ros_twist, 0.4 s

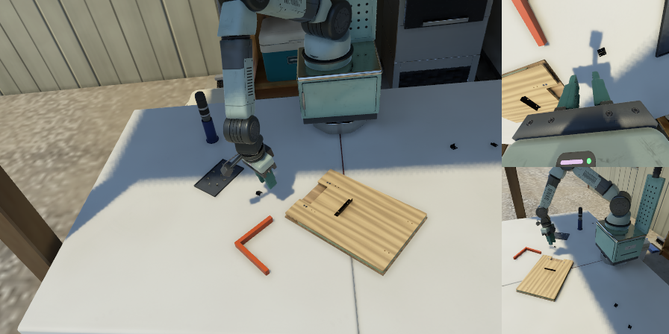R 383 -223 838, -15 15 -98, -72 -70 0, 27. Camera 1205 -51 1654, -72 -19 -67, -10 98 -16

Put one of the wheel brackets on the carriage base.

twist: {linear: {x: -0.028, y: -0.095, z: -0.060}, angular: {x: 0.04, y: 0.06, z: 0.50}}
gripper: {position: 0.027}
